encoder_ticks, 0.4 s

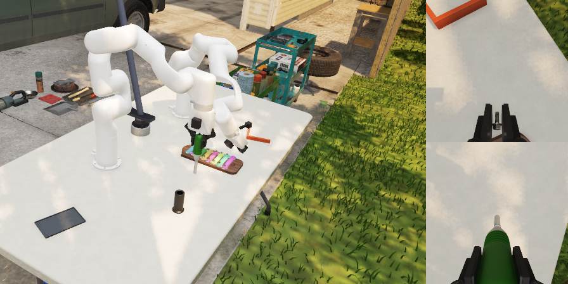R joints -10 -11 19 126 4 65 -85, 469 -256 237, 0 1 -100, 100 4 0, 35. L joints 33 35 9 100 -44 69 136, 537 87 70, 22 58 -78, 94 -35 1, 11. Camera 1058 -1475 1010, -34 80 -49, 88 46 12
1939,1926,2259,3484,2098,2782,1076,35,2429,2442,2147,3185,1543,2832,3598,11

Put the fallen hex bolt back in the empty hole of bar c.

1939,1925,2258,3482,2099,2785,1075,26,2240,2312,2228,3300,1853,2636,3468,8
